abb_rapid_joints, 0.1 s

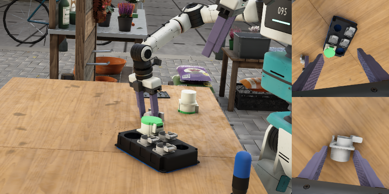R joints 73 56 -99 85 84 -79 6, 424 -380 785, -20 -8 -98, -43 90 1, 61. L joints 129 31 -100 121 109 -69 49, 377 29 1123, 26 -22 -94, 64 77 0, 80. Torso joints 396. Base. Camera 943 1292 1363, -28 -92 -27, -96 27 6
T_ROB_R: MoveAbsJ [72.7,55.5,-98.7,84.8,83.6,-78.9,5.6], vmax, fine, tool0;
T_ROB_R: g_MoveTo 60.8;
T_ROB_L: MoveAbsJ [129.2,30.8,-100.1,120.9,109.3,-69.1,48.5], vmax, fine, tool0;
T_ROB_L: g_MoveTo 79.8;
Set_torso [395.8];
Set_base [0.0,0.0,0.0];

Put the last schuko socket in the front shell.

T_ROB_R: MoveAbsJ [72.6,55.5,-98.7,84.8,83.5,-78.7,5.6], vmax, fine, tool0;
T_ROB_R: g_MoveTo 20.8;
Set_base [-0.2,0.0,0.0];
